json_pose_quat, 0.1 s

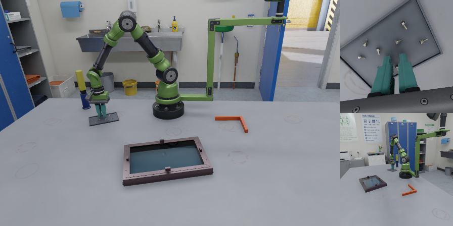R 83 -340 21, 0 0 -100, 9 -100 0, 13. Camera 1145 189 581, -88 -14 -45, -14 99 -4
{"arm": {"position": [0.083, -0.340, 0.021], "rotation": [0.001, -0.999, -0.047, 0.001], "gripper": 0.013}}

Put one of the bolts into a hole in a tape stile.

{"arm": {"position": [0.082, -0.341, 0.018], "rotation": [0.001, -0.999, -0.046, 0.000]}}
